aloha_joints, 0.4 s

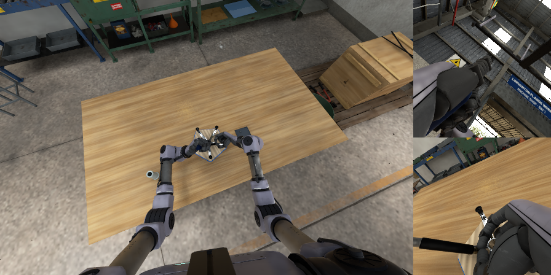R joints 4 2 92 54 -71 13, 463 -90 125, -25 83 -51, 96 14 -24, 0, tips 16 40 108, 21 52 109, 5 44 66, -12 42 59, -27 39 54. L joints 10 -7 70 123 -98 -31, 367 -38 307, -61 -72 33, -70 30 -65, 0, tips 66 -94 79, 21 -41 73, 5 -39 73, -11 -36 71, -28 -44 73. Torso joints 563. Base. Camera 216 -7 890, 36 -4 -93, -12 -99 0
[0.174, -0.125, 1.220, 2.143, -1.717, -0.540, 0.00, 0.066, -0.094, 0.079, 0.021, -0.041, 0.073, 0.005, -0.039, 0.073, -0.011, -0.036, 0.071, -0.028, -0.044, 0.073, 0.064, 0.032, 1.606, 0.940, -1.239, 0.223, 0.00, 0.016, 0.040, 0.108, 0.021, 0.052, 0.109, 0.005, 0.044, 0.066, -0.012, 0.042, 0.059, -0.027, 0.039, 0.054, 0.563, 0.000, 0.000, 0.000]

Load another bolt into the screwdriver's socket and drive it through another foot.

[0.179, -0.126, 1.216, 2.141, -1.719, -0.542, 0.00, 0.064, -0.095, 0.079, 0.021, -0.042, 0.070, 0.005, -0.041, 0.067, -0.011, -0.038, 0.066, -0.028, -0.044, 0.071, -0.010, 0.024, 1.656, 0.960, -1.090, 0.223, 0.00, 0.017, 0.043, 0.106, 0.021, 0.048, 0.106, 0.005, 0.044, 0.067, -0.012, 0.041, 0.059, -0.028, 0.039, 0.053, 0.563, 0.000, 0.000, 0.000]
